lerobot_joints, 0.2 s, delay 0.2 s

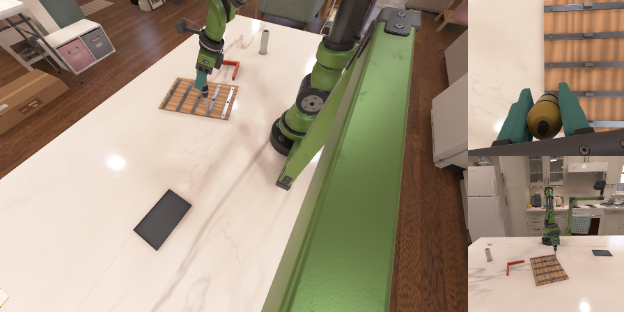R joints -7 -1 -4 129 8 37 134, 361 50 158, 35 18 -92, 43 -90 -1, 33. Camera 12 442 530, 24 -44 -87, -88 -48 0
{"j1.pos": -6.9, "j2.pos": -1.0, "j3.pos": -4.4, "j4.pos": 128.8, "j5.pos": 7.9, "j6.pos": 37.3, "j7.pos": 134.0, "grip.pos": 35}

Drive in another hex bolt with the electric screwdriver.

{"j1.pos": -5.5, "j2.pos": -0.8, "j3.pos": -6.2, "j4.pos": 128.6, "j5.pos": 13.2, "j6.pos": 39.1, "j7.pos": 126.7, "grip.pos": 24}
